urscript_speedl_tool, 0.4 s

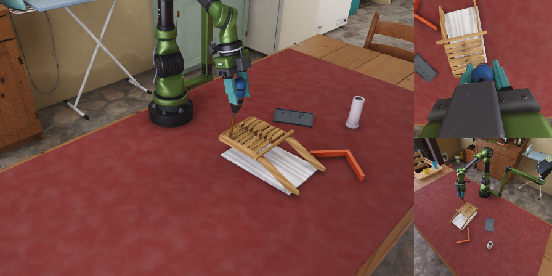R 95 525 949, 21 96 -20, -69 0 -72, 40. Camera 771, 0 58 82, 100 -1 0

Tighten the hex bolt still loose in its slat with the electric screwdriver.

speedl(in_tool([-0.002, -0.002, 0.005, 0.00, 0.00, 0.00]), a=5)
rq_move(172)
